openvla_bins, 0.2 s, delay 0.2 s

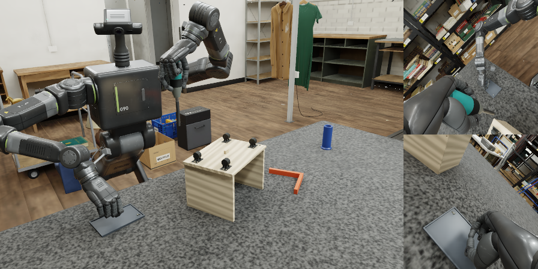R -282 259 983, 5 92 39, 83 18 -52, 0, tips 18 39 106, 20 52 108, 6 44 66, -10 41 59, -22 41 53. L -82 -148 951, 6 94 33, 90 -19 39, 28, tips 15 -20 124, 24 -63 125, 7 -63 125, -11 -43 56, -22 -42 51. Base. Camera 600, -4 -93 -35

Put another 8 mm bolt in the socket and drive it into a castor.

131 121 127 150 149 137 0 128 128 128 128 128 128 128 128 128 128 128 128 128 128 128 112 132 121 128 126 127 33 128 128 128 128 128 128 128 128 128 128 128 128 128 128 128 128 128 128
